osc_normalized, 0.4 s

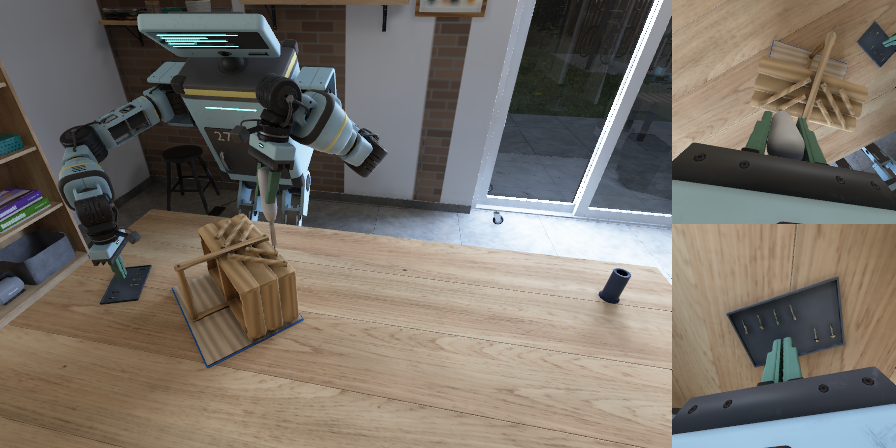R 569 -201 793, 0 0 -100, 95 30 0, 2. L 563 268 1096, 19 -16 -97, -65 -76 0, 33. Base. Camera 1211 565 1468, -82 -18 -54, -21 98 0

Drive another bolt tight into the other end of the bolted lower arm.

[0.000, 0.000, 0.000, 0.000, 0.000, 0.000, 0.92, 0.003, 0.000, -0.016, 0.000, 0.000, 0.000, 1.00, 0.000, 0.000, 0.000]
